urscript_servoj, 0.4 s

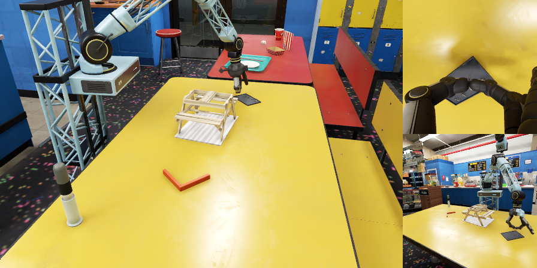R joints -30 52 7 92 -23 31 -31, 705 409 43, 16 -2 -99, 10 99 0, 0, tips 0 -13 158, 30 118 163, 0 10 160, -30 117 163. Torso joints 509. Base. Camera 729 -1325 729, -13 86 -49, 99 14 -1
servoj([-0.5256, 0.9130, 0.1160, 1.5981, -0.3997, 0.5389, -0.5415])
rq_move(255)
set_thumb([0.000, -0.013, 0.158])
set_index([0.030, 0.118, 0.163])
set_middle([0.000, 0.010, 0.160])
set_ring([-0.030, 0.117, 0.163])
set_torso([0.509])
set_base([0.000, 0.000, 0.0000])

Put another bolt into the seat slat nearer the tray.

servoj([-0.6817, 0.8771, -0.0750, 1.5740, -0.4327, 0.7871, -0.3186])
set_thumb([0.000, -0.012, 0.157])
set_index([0.030, 0.113, 0.166])
set_middle([0.000, 0.007, 0.159])
set_ring([-0.030, 0.111, 0.168])
set_base([0.000, 0.000, -0.0002])
